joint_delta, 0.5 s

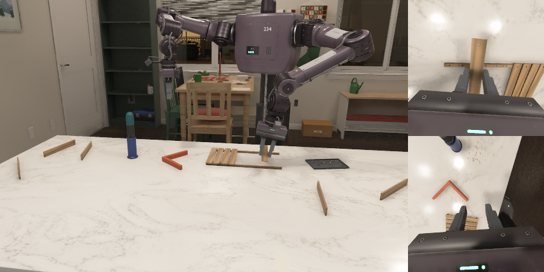R joints 119 56 -122 108 -77 12 13, 459 -288 1021, 0 0 -100, -82 -58 0, 38. L joints 81 47 -114 104 -51 -10 -15, 432 162 827, 7 -17 -98, 37 -91 18, 26. Torso joints 783. Base. Camera 1584 570 1273, -82 -49 -30, -52 86 0

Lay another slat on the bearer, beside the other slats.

R499500500500501499500500 L451374534496511434602495 T501 B500500500
